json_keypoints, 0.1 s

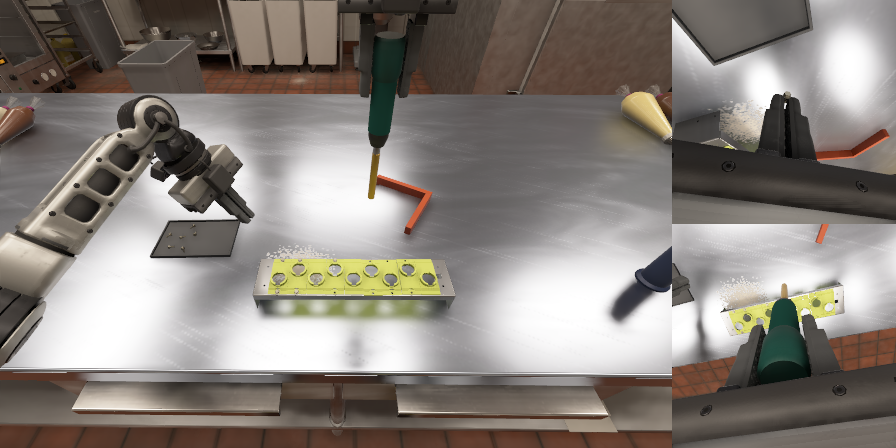R 483 -56 307, 2 1 -100, 0 -100 -1, 34. L 524 170 59, 4 -44 -90, 86 -44 25, 2. Base. Head 0 45. Camera 121 0 437, 71 0 -71, 0 -100 0
{"right": {"points": [480.6, -56.7, 426.9, 483.4, -28.9, 307.1, 483.4, -82.9, 306.7]}, "left": {"points": [519.5, 223.0, 166.3, 533.9, 165.2, 61.5, 514.6, 174.9, 55.9]}, "base": [0.0, 0.0, 0.000], "head": [0.002, 0.784]}

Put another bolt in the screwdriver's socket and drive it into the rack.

{"right": {"points": [480.6, -56.8, 427.5, 483.4, -33.8, 307.6, 483.3, -78.4, 307.4]}, "left": {"points": [514.6, 217.5, 162.6, 528.4, 144.8, 67.3, 512.0, 159.5, 56.8]}, "base": [0.1, 0.0, 0.000]}
